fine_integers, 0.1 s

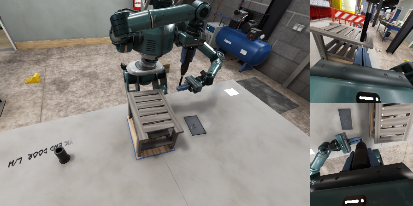R 390 9 412, 0 0 -100, 0 -100 0, 37. L 386 16 229, 1 -99 -11, -100 -1 0, 2. Base. Camera 914 -435 735, -63 36 -69, 41 90 10
38994,902,41178,31393,19,28,3680,38613,1553,22857,12947,-12924,11617,174,0,0,0

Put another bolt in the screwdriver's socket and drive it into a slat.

38565,685,40523,31393,17,23,47,38606,1565,22868,12950,-12923,11618,0,0,-10,0
